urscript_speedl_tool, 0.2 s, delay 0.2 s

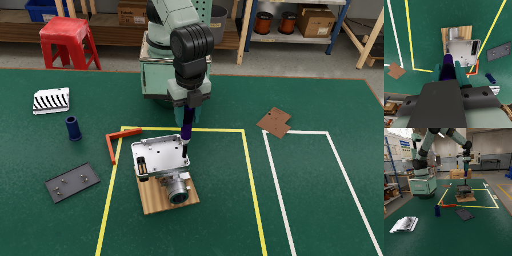R 15 572 623, -1 100 3, -92 0 -38, 34. Camera 869, 3 70 72, 100 -5 0

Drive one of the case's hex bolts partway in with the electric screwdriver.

speedl(in_tool([0.033, 0.004, -0.010, 0.00, 0.00, 0.00]), a=5)
rq_move(183)
